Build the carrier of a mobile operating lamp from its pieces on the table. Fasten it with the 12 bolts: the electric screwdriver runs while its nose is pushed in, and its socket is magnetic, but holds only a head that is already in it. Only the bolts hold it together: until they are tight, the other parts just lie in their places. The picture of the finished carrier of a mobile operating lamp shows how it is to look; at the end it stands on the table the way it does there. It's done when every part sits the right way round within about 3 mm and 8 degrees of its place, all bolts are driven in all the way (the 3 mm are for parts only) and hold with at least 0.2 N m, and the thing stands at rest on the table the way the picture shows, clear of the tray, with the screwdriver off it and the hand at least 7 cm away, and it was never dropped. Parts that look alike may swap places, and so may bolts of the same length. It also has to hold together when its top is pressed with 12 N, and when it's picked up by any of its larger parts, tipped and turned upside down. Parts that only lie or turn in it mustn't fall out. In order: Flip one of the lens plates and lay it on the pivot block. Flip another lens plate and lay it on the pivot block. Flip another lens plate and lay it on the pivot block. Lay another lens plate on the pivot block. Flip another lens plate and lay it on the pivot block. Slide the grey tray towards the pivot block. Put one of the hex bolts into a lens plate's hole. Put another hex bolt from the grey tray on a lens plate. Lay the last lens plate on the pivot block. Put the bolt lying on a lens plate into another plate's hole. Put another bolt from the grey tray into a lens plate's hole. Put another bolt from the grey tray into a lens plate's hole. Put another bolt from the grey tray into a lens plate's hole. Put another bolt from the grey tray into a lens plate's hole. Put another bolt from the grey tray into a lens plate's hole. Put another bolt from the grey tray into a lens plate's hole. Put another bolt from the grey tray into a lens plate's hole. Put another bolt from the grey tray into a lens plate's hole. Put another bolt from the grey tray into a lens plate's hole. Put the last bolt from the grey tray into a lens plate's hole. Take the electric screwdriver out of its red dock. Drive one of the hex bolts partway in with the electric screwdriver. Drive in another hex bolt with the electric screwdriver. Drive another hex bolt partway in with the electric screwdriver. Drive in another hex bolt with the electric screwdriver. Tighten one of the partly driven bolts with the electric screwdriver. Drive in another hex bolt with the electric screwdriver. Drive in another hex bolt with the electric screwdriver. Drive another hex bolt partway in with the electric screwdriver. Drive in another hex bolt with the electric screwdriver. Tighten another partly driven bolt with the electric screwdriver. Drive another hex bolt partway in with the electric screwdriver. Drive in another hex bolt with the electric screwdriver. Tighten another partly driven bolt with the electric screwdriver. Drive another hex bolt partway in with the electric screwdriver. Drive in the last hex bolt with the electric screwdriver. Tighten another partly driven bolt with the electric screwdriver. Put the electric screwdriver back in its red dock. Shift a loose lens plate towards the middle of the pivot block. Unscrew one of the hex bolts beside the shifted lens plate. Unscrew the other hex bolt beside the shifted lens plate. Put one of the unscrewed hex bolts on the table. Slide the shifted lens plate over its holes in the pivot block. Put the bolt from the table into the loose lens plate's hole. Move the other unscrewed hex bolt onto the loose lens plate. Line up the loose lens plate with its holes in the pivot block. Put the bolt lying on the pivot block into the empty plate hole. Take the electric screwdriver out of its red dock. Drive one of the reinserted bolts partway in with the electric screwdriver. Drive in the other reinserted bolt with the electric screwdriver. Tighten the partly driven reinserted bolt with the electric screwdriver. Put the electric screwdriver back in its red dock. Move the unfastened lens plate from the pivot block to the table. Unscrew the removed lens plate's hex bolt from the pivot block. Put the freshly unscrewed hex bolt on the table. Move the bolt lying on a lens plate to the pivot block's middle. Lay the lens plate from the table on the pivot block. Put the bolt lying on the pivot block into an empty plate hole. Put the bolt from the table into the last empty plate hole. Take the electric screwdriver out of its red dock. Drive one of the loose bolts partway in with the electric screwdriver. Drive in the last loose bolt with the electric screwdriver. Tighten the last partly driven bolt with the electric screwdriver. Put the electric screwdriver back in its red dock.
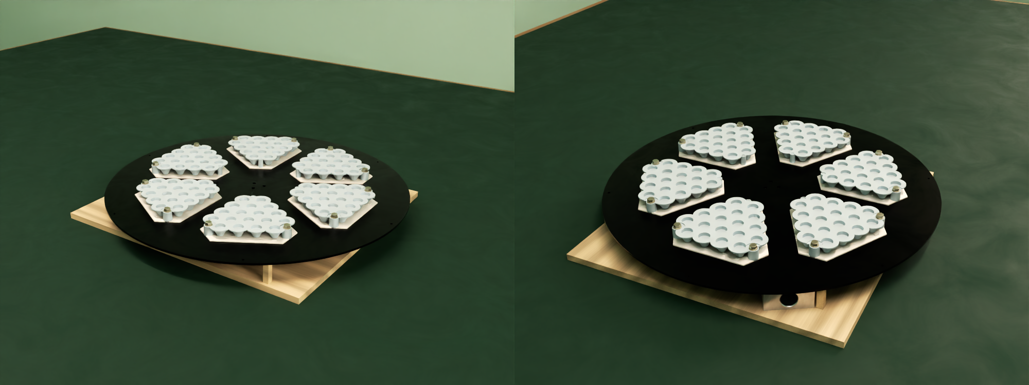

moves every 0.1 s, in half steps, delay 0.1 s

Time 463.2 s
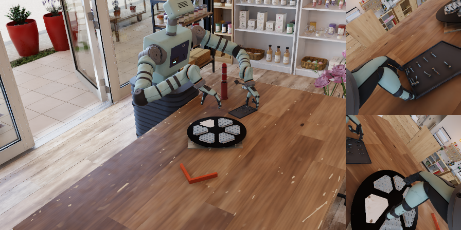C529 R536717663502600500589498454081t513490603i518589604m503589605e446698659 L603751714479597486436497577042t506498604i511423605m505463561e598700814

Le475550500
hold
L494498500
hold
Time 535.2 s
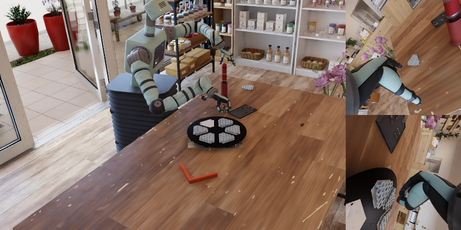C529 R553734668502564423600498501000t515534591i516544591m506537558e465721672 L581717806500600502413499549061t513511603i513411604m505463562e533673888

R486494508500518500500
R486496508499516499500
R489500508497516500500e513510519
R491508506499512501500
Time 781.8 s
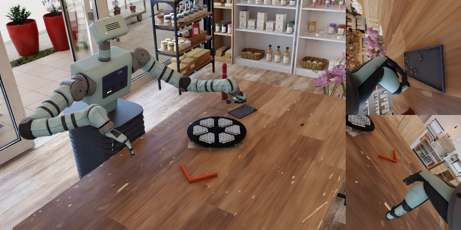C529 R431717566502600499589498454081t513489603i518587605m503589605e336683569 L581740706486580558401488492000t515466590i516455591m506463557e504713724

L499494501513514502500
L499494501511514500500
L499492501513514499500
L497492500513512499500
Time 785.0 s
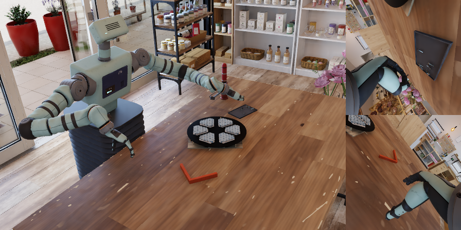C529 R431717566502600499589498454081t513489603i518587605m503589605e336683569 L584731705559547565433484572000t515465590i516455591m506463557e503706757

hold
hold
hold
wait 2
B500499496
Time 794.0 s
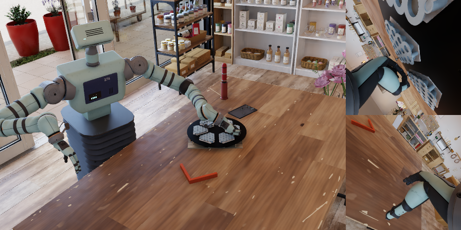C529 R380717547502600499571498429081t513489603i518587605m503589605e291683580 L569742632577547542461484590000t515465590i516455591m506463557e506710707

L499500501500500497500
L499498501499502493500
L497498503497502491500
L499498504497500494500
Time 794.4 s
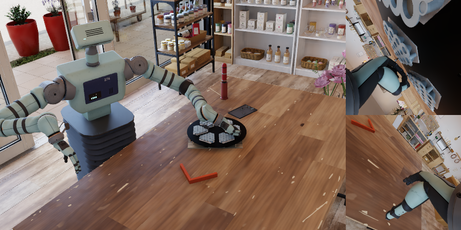C529 R380717547502600499571498429081t513489603i518587605m503589605e291683579 L569743632579545541461485591000t515465590i516455591m506463557e505710707

L500498503499500496500
Lt499499500
L500496503
hold
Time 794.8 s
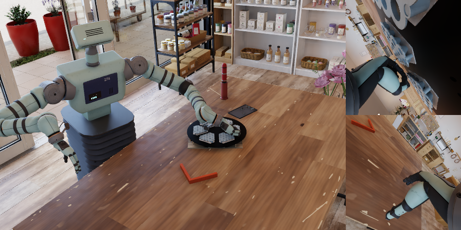C529 R380717547502600499571498429081t513489603i518587605m503589605e291683579 L569743632580543541461487591000t515465590i516455591m506463557e505711707

hold
hold
hold
hold
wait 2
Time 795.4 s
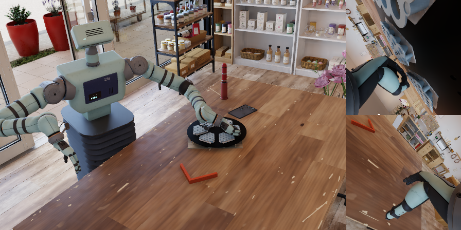C529 R380717547502600499571498429081t513489603i518587605m503589605e291683580 L569743632580543541460487591000t514465590i516455591m506463557e505711708

hold
hold
hold
Lt500499500
hold
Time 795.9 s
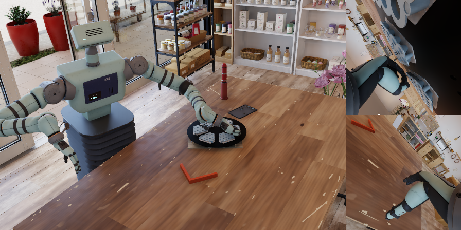C529 R380717547502600499571498429081t513489603i518587605m503589605e291683580 L569743632580543541460487591000t514465590i516455591m506463557e505711708

hold
hold
hold
hold
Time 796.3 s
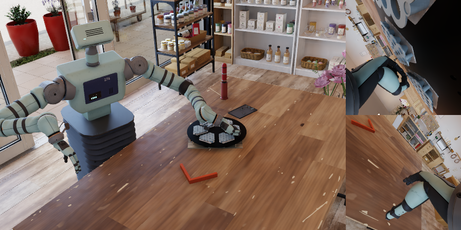C529 R380717547502600499571498429081t513489603i518587605m503589605e291683580 L569743632580543541460487591000t514465590i516455591m506463557e505711708

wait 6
Lt501499500
hold
hold
Lt500499499
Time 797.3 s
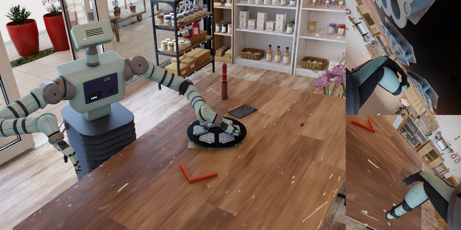C529 R380717547502600499571498429081t513489603i518587605m503589605e291683579 L569743632580543541460487591000t515465590i516455591m506463557e505711708

hold
hold
hold
hold
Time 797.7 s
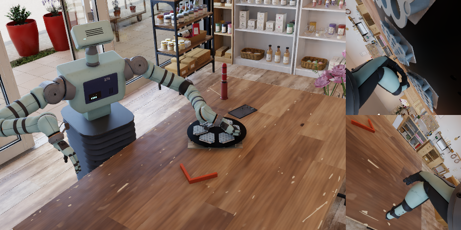C529 R380717547502600499571498429081t513489603i518587605m503589605e291683579 L569743632580543541460487591000t515465590i516455591m506463557e505711708

hold
hold
hold
hold
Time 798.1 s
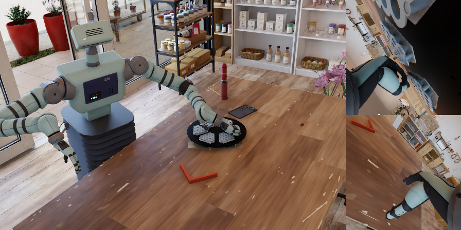C529 R380717547502600499571498429081t513489603i518587605m503589605e291683580 L569743632580543541460487591000t515465590i516455591m506463557e505711708

hold
hold
hold
hold
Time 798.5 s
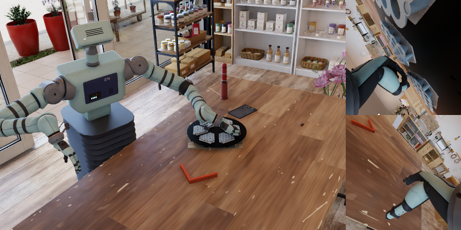C529 R380717547502600499571498429081t513489603i518587605m503589605e291683580 L569743632580543541460487591000t515465590i516455591m506463557e505711708

hold
hold
hold
hold
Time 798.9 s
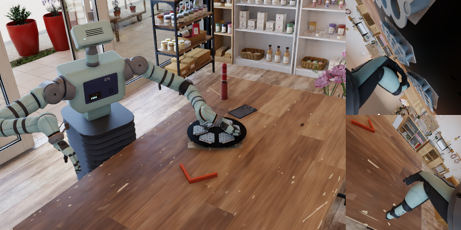C529 R380717547502600499571498429081t513489603i518587605m503589605e291683580 L569743632580543541460487591000t515465590i516455591m506463557e505711708

hold
hold
hold
hold
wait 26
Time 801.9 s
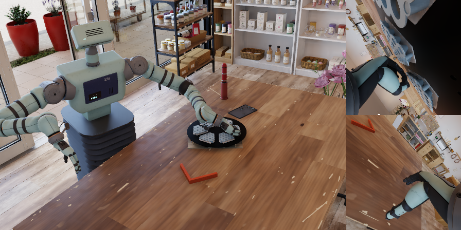C529 R380717547502600499571498429081t513489603i518587605m503589605e291683580 L569743632580543541460487591000t515465590i516455591m506463557e505711708

hold
hold
hold
Lt501499500
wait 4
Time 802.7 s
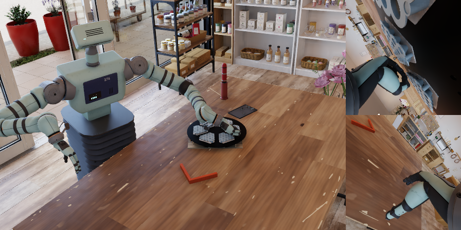C529 R380717547502600499571498429081t513489603i518587605m503589605e291683580 L569743632580543541460487591000t515465590i516455591m506463557e505711708

hold
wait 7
Lt500499500
hold
hold
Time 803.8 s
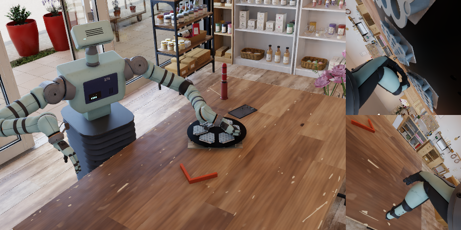C529 R380717547502600499571498429081t513489603i518587605m503589605e291683580 L569743632580543541460487591000t515465590i516455591m506463557e505711708

hold
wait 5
Lt499499499
hold
hold
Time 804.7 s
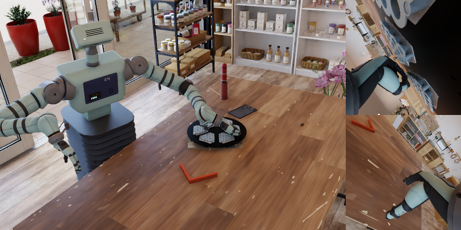C529 R380717547502600499571498429081t513489603i518587605m503589605e291683580 L569743632580543541460487591000t515465590i516455591m506463557e505711708

hold
hold
hold
hold
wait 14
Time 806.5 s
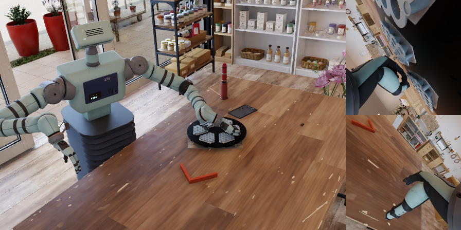C529 R380717547502600499571498429081t513489603i518587605m503589605e291683580 L569743632580543541460487591000t514465590i516455591m506463557e505711708

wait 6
Lt501499500
hold
hold
hold
hold
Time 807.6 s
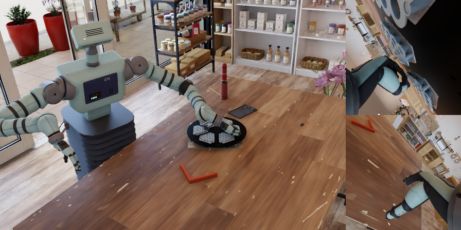C529 R380717547502600499571498429081t513489603i518587605m503589605e291683580 L569743632580543541460487591000t515465590i516455591m506463557e505711708

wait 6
Lt500499499
hold
hold
hold
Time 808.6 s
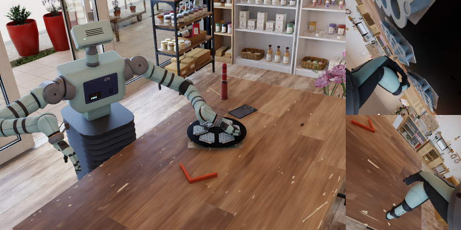C529 R380717547502600499571498429081t513489603i518587605m503589605e291683580 L569743632580543541460487591000t515466590i516455591m506463557e505711708

hold
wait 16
Lt499498500
hold
hold
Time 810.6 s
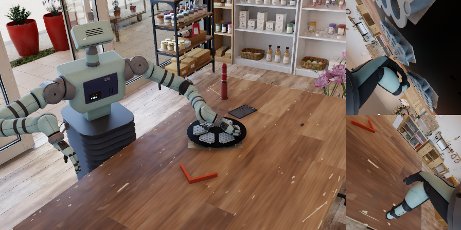C529 R380717547502600499571498429081t513489603i518587605m503589605e291683580 L569743632580543541460487591000t515465590i516455591m506463557e505711708

L499498501t500500499i500501500
L496500501t501501500i500500499
Lt501502500i500499500
hold
